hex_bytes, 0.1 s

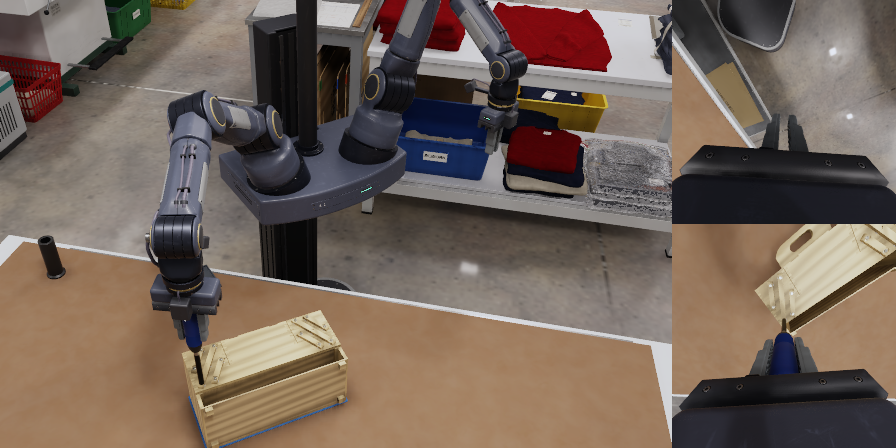R -244 890 812, 0 100 0, 100 0 -10, 30. L 417 874 1445, -1 100 0, 67 1 74, 11. Base. Camera 1186, 1 62 79, 100 -2 0

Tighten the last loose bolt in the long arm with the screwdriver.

801801819800800800FF1800800800800800800E62800800800
